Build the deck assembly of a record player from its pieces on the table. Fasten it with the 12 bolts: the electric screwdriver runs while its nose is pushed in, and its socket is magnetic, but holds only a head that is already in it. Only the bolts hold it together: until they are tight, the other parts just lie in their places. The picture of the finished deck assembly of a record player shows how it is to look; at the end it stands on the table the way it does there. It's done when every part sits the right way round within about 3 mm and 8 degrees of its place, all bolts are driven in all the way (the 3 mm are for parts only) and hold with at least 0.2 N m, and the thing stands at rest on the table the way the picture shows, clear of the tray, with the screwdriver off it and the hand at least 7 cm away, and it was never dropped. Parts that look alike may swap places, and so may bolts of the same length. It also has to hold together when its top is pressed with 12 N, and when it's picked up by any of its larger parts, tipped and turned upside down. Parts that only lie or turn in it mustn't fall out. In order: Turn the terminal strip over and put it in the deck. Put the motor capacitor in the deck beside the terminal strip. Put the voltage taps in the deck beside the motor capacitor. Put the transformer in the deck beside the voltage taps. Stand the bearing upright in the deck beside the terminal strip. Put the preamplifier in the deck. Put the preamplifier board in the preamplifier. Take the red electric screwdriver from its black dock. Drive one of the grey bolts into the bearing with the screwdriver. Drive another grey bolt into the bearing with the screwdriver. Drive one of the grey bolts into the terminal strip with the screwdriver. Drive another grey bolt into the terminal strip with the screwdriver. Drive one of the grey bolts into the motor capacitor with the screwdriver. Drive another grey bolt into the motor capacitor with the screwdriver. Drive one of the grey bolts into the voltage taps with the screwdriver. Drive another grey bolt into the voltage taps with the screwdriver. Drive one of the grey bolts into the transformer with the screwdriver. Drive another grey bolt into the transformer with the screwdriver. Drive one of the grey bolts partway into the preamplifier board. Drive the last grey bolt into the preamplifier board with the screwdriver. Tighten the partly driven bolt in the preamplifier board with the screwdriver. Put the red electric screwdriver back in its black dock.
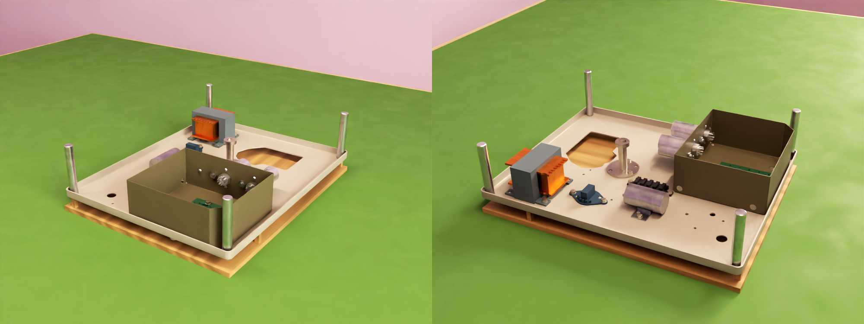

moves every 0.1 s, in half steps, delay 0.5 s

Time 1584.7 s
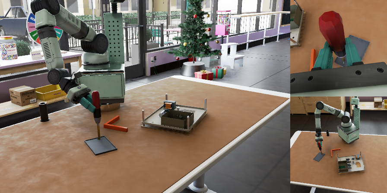C517 R445605542577555466459500409031e386498593

R495500496498468499500
R493500494498468499500
R493502494500466500500
R493502496500466500500
R492502498500466500500
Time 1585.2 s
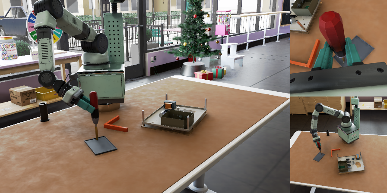C517 R443605541583555492490501401031e391501587

R492502498498468501500
R493502496498466501500
R493502496499466502500
R493502496500468500500
R493502496498468499500
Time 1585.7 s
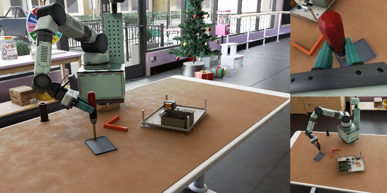C517 R441605540582555517520500402031e395508581

R493502496498466499500
R495500495498464501500
R495502496500470500500
R497500497500478500500
R497500497498486499500
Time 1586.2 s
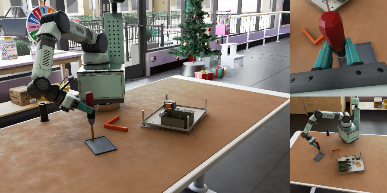C517 R439605540573555540548500412031e400516576

hold
R500500500
R500498500
R500494500
R500492500
